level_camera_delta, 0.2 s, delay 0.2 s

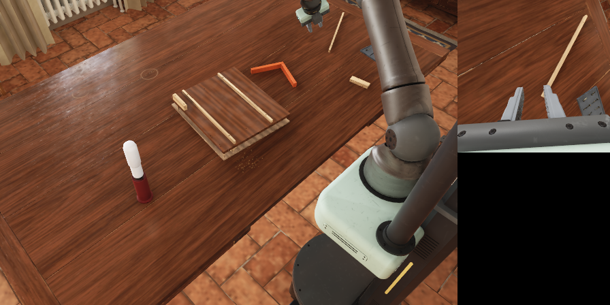R 331 853 1333, 29 88 38, 88 -40 25, 31. Base. Camera 963, 0 77 63, 100 0 0

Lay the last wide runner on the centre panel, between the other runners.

R541500521505529520497
